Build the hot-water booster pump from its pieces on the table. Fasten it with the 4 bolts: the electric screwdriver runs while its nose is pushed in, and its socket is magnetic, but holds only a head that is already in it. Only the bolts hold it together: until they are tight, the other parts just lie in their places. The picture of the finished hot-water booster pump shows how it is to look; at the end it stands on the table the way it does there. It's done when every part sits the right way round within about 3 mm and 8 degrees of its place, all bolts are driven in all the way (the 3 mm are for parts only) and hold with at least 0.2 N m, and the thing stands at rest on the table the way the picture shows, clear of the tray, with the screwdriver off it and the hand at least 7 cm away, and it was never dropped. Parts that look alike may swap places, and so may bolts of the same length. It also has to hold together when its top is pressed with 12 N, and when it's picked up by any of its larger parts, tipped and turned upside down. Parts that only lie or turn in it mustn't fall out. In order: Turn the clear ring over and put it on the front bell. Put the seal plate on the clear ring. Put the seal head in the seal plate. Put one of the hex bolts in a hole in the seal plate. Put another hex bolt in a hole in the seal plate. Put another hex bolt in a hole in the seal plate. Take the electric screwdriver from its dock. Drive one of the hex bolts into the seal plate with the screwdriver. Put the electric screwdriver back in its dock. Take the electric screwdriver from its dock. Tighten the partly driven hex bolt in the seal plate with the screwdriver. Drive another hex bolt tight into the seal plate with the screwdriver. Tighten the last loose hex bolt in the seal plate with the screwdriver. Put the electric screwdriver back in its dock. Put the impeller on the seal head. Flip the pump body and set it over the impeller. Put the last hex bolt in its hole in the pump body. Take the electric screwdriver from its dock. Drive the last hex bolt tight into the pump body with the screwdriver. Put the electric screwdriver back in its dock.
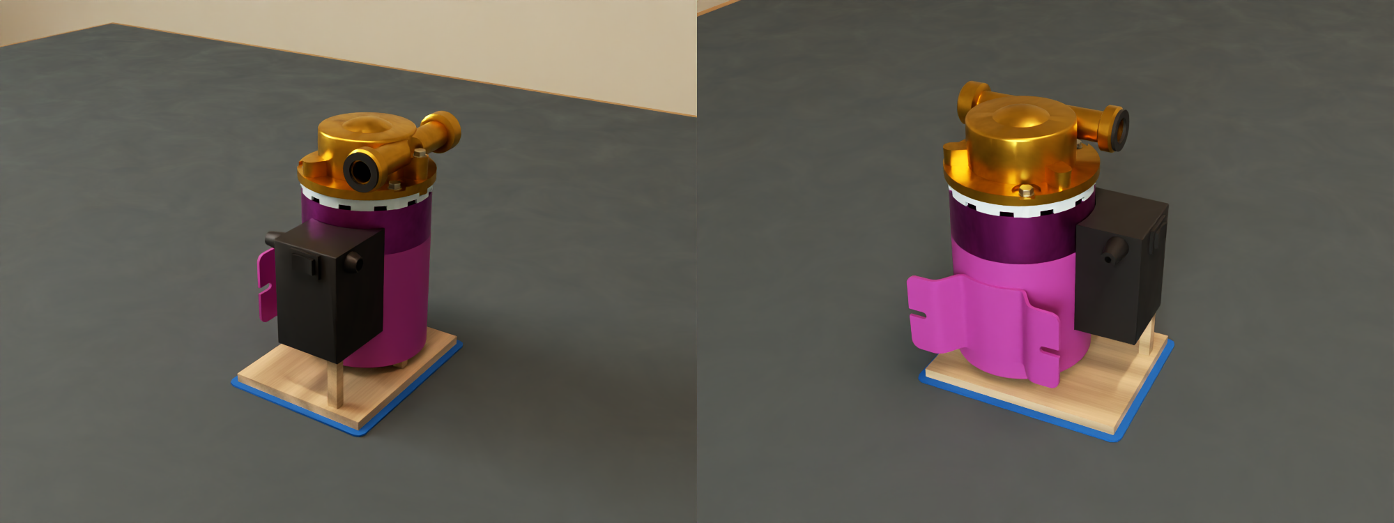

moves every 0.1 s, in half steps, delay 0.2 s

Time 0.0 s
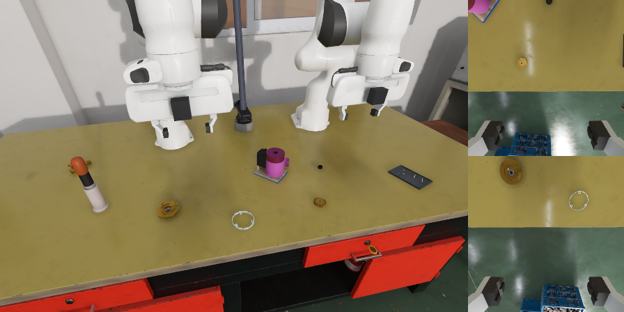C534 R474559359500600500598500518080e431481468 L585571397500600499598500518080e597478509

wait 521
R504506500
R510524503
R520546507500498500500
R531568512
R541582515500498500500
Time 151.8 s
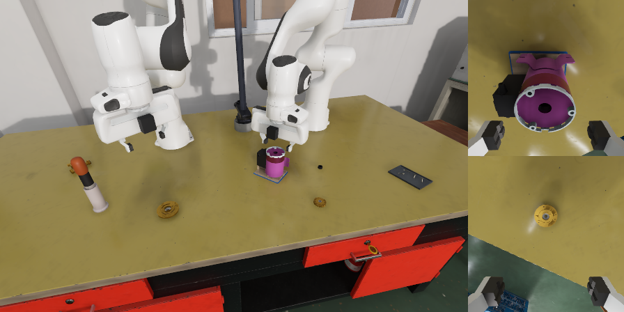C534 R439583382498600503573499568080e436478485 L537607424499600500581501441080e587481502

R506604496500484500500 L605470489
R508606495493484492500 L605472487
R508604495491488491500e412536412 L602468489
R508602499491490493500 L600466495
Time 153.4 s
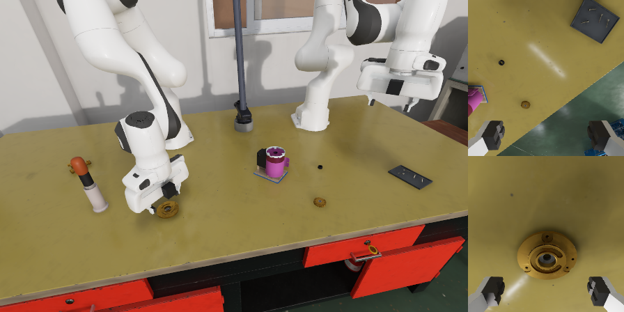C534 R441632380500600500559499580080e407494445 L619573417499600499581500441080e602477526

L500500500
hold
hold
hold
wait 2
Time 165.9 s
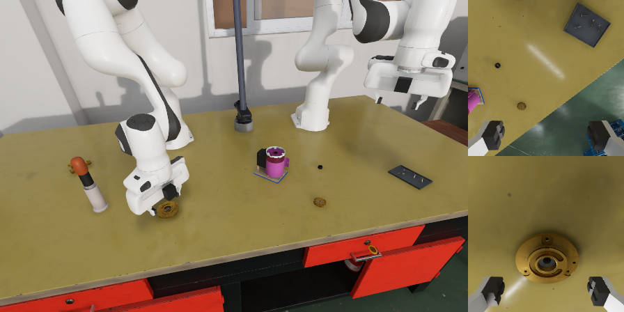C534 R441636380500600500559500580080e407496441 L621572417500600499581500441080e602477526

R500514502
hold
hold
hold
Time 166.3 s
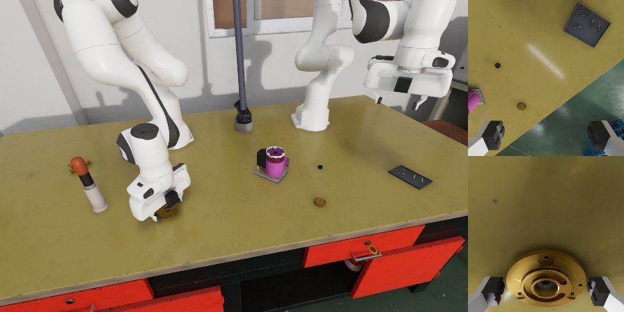C534 R441640380500600500559500580080e407499438 L621572417500600500581500441080e602477526

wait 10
R500500500500500500460
R500500500500500500460
R500500500500500500460
R500500500500500500460
R500500498500500500490
R500500498500500500490
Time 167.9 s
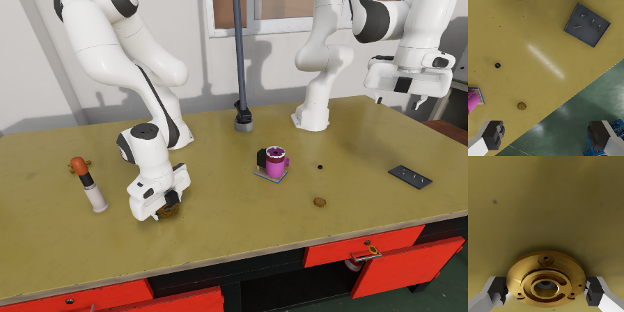C534 R441640380500600500559500580071e407499438 L621572417500600499581500441080e602477526

R500500500500500500490
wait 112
R500494500
R500476500500498500500
R504452502500492500500
R519428513500480500500
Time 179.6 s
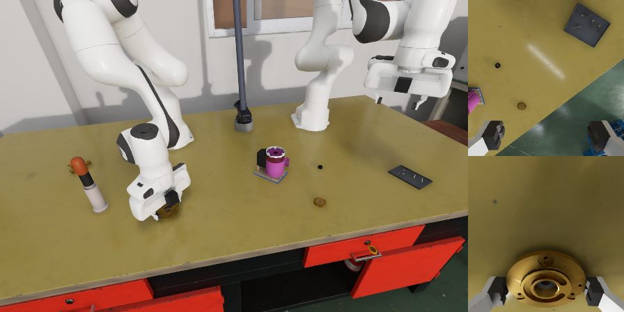C534 R441640380500600500559500581071e407498440 L621572416500600500581500441080e602477526

R538420526500468500500
R555424536502460500500
R565436542502454502500
R573446543502450502500
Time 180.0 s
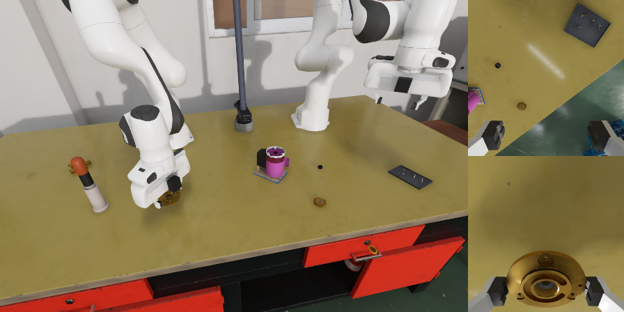C534 R447625384501600499544500590071e411487453 L621572417500600500581500441080e602477526

R575454545504448500500
R573460543504446500500
R571466539504446500500e545484545
R566468532504450500500e559488550
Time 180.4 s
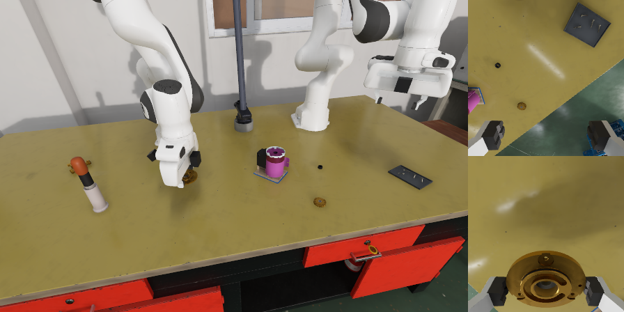C534 R462613394500600501507499600071e422481466 L621572416500600500581500441080e602477526

R558470526504452500500e591492568
R558472522502450500500
R557472520500448498500
R558476522502446498500e524500530
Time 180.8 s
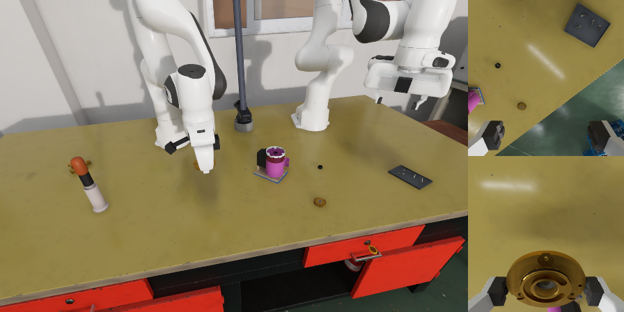C534 R476607400499600504468496595071e437479478 L621572417500600500581500441080e602477526

R559478520502446498500
R559480518500446498500
R561482520500448498500
R566482522500448498500
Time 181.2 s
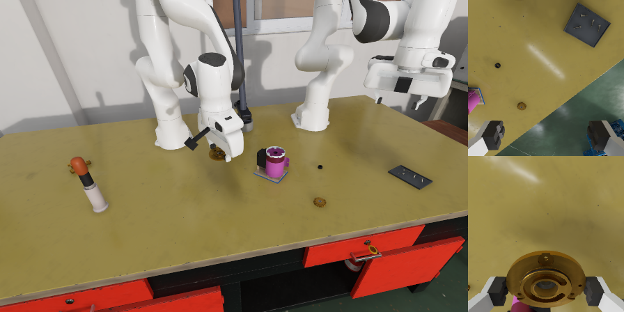C534 R489602405498600504432496574071e440479483 L621572417500600500581500441080e602477526

R568482524500446498500
R574482527500446496500
R580484531498448496500
R584486532498448498500
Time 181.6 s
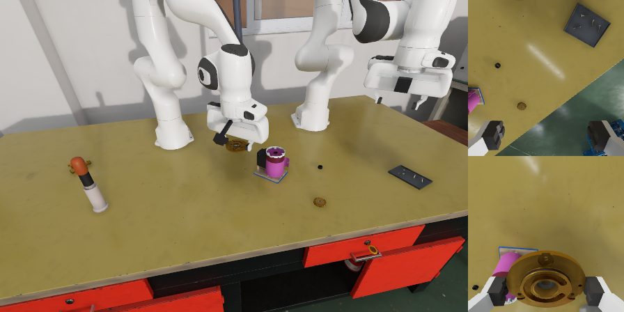C534 R503598410498600503408497540071e437479479 L621572417500600500581500441080e602477526

R588484534500448498500
R589486538500452498500
R583490539500458498500
R562496532500464498500
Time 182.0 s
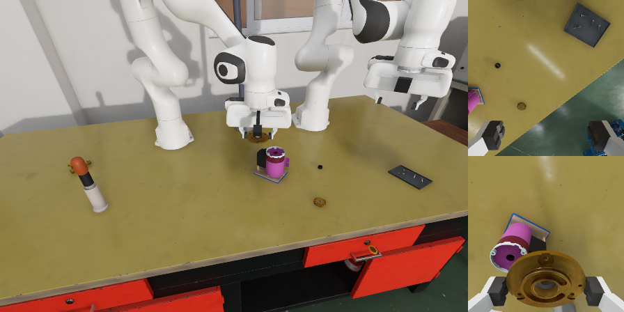C534 R522595417499600501400499501071e433483463 L621572417500600500581500441080e602477526

R540500525500472498500
R521500515500484498500
hold
hold
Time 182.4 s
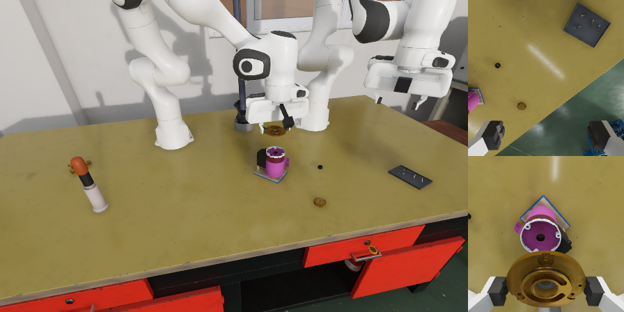C534 R533594424499600501403499476071e435486457 L621572416500600499581500441080e602477526

hold
hold
hold
R500496500
R502488498498496498500
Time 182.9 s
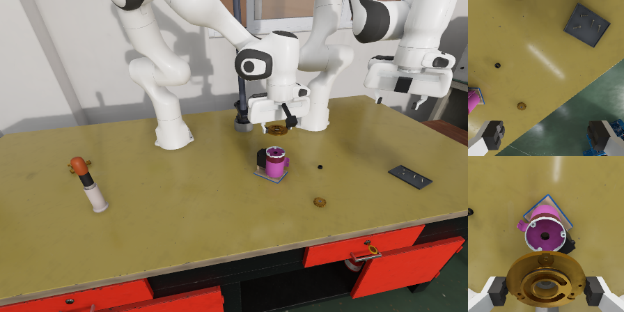C534 R534594424499600501403500476071e435486457 L621572417500600499581500441080e602477526

R506472496498490494500
R510454495497484492500e492482537
R512442493495480490500e498478554
R512444497493476492500e502478564
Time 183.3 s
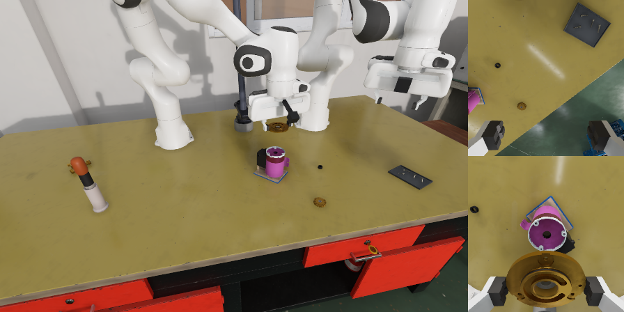C534 R535588423503600499405503469071e434484461 L621572416500600500581500441080e602477526

R510454499492474495500e510482565
R510470501492474497500e518486563
R508484501494478498500e524492553
R506494502494482500500e521496539
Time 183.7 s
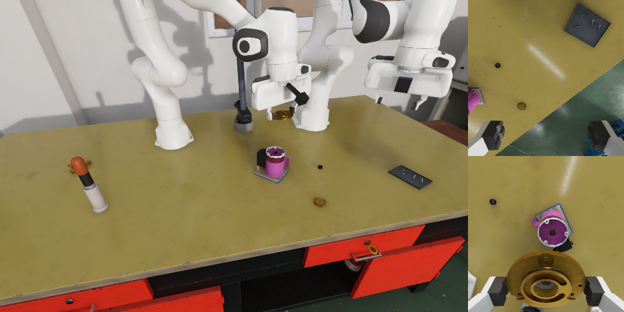C534 R537579423509599495413505451071e436480475 L621572416500600500581500441080e602477526

R502500502496490500500
hold
R500500498
Re509500513
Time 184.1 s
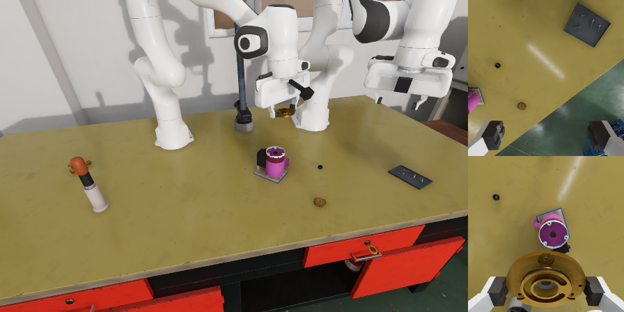C534 R538578423509599493418504443071e438479479 L621572417500600500581500441080e602477526

hold
hold
R500498500500498500500
hold
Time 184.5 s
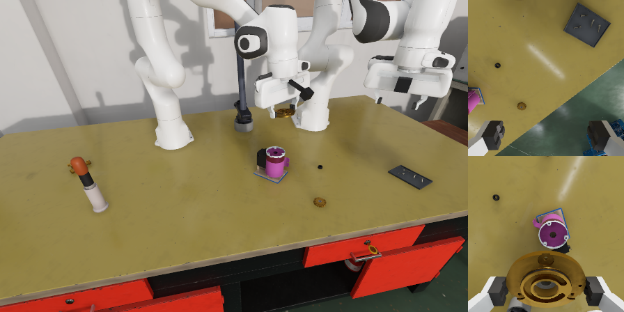C534 R538578423510599493418504444071e439479480 L621572417500600499581500441080e602477526

R502500500500496502500
R502504502502492502500
R502510504502488504500e532504532
R500522502502484506500e538508530
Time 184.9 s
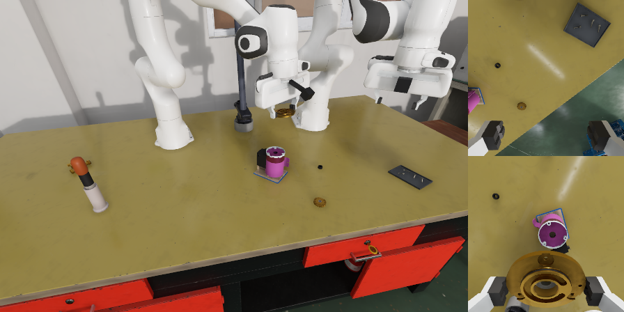C534 R538578424509599494420504440071e441479483 L621572417500600500581500441080e602477526

R500538504503480508500e546512525
R496556500503478508500e551516519
R490574501505476508500e555520512
R486584501504478506500
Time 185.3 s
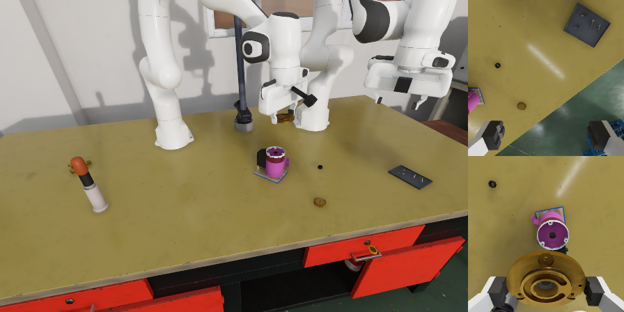C534 R538587424504600497430501429071e451482489 L621572417500600499581500441080e602477526

R482580501502482506500e548522501
R482566501500488504500
R488540501500494502500
R494516502
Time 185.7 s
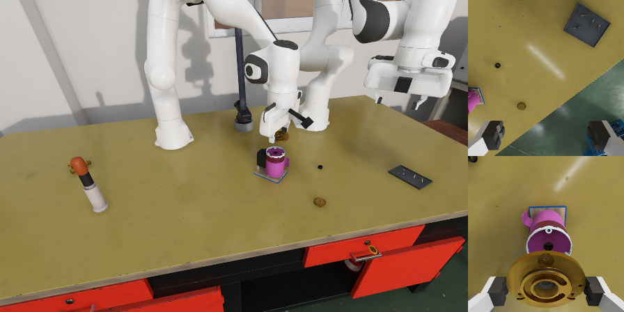C534 R535604424500600500440500420071e462487490 L621572417500600499581500441080e602477526

R498502500
hold
hold
hold
hold
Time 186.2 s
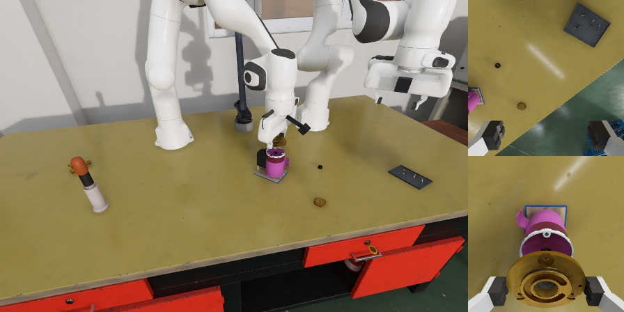C534 R534606424499600500441500419071e463488490 L621572417500600500581500441080e602477526

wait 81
R500500500
R500510500
R502530500502500500500
R500546498
R498540498502500502500
R498520500
